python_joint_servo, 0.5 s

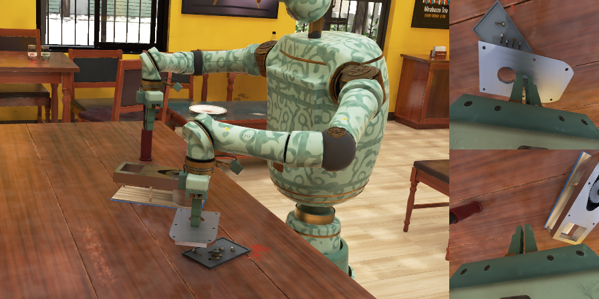R joints 74 62 -64 111 121 -119 86, 457 -322 936, 0 0 -100, 0 100 0, 5. L joints 75 47 -72 91 109 -110 50, 528 281 874, 0 0 -100, 45 89 0, 8. Torso joints 294. Base. Camera 1017 1432 1423, -41 -87 -29, -91 41 8
right.servo_j([1.293, 1.088, -1.121, 1.935, 2.116, -2.085, 1.500])
right.gripper.move(0.005)
left.servo_j([1.312, 0.822, -1.253, 1.596, 1.910, -1.927, 0.880])
left.gripper.move(0.008)
torso.move(0.294)
base.move(0.000, 0.000, 0.000)

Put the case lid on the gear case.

right.servo_j([1.267, 1.123, -1.103, 1.910, 2.094, -2.061, 1.428])
right.gripper.move(0.008)
left.servo_j([1.463, 0.628, -1.415, 1.712, 1.989, -1.947, 1.688])
left.gripper.move(0.000)
